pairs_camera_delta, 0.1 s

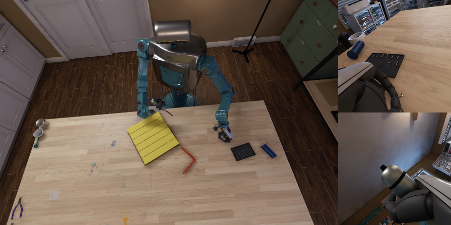R -35 -101 1038, 64 -77 -8, 43 44 -79, 0, tips 35 63 103, 20 37 69, 6 36 69. L 383 203 1127, -23 64 73, -88 -46 13, 0, tips 18 -41 105, 20 -54 107, 6 -45 63. Base. Camera 1157, -6 -45 -89

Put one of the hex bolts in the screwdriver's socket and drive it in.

R: position x=+0 y=-1 z=+0 rotation rx=-0.3 ry=-0.1 rz=+0.1 thumb thumb_x=-1 thumb_y=+1 thumb_z=-1 index index_x=+1 index_y=+8 index_z=-13 middle middle_x=+1 middle_y=+10 middle_z=-12 | L: position x=-48 y=-9 z=+12 rotation rx=-4.5 ry=+0.0 rz=+9.8 grip=+1 thumb thumb_x=+0 thumb_y=-4 thumb_z=-2 index index_x=+0 index_y=+3 index_z=-2 middle middle_x=+0 middle_y=+0 middle_z=+0 | base forward=+0 left=+0 turn_left=+0.0
